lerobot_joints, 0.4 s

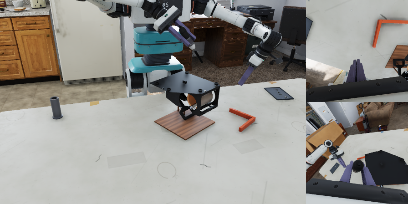R joints 115 35 -104 136 49 -49 115, 422 50 347, 55 61 -56, 35 -79 -51, 30. L joints 57 53 -54 79 90 -105 63, 438 333 123, -29 -25 -92, 66 -75 0, 2. Torso joints 384. Base. Camera 1528 -378 659, -86 20 -47, 23 97 0
{"right_j1.pos": 115.5, "right_j2.pos": 34.5, "right_j3.pos": -103.6, "right_j4.pos": 135.7, "right_j5.pos": 49.5, "right_j6.pos": -48.6, "right_j7.pos": 115.1, "right_grip.pos": 23, "left_j1.pos": 56.7, "left_j2.pos": 52.8, "left_j3.pos": -54.2, "left_j4.pos": 78.8, "left_j5.pos": 89.6, "left_j6.pos": -104.8, "left_j7.pos": 63.5, "left_grip.pos": 1, "t1.pos": 384.4, "forward.pos": 0.0, "left.pos": 0.0, "turn_left.pos": 0.0}

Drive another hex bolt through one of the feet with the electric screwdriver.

{"right_j1.pos": 105.1, "right_j2.pos": 20.0, "right_j3.pos": -104.6, "right_j4.pos": 129.4, "right_j5.pos": 33.8, "right_j6.pos": -55.7, "right_j7.pos": 126.5, "right_grip.pos": 1, "left_j1.pos": 48.3, "left_j2.pos": 58.2, "left_j3.pos": -47.5, "left_j4.pos": 92.0, "left_j5.pos": 98.1, "left_j6.pos": -91.5, "left_j7.pos": 99.3, "left_grip.pos": 0, "t1.pos": 387.3, "forward.pos": 0.0, "left.pos": 0.0, "turn_left.pos": 0.0}
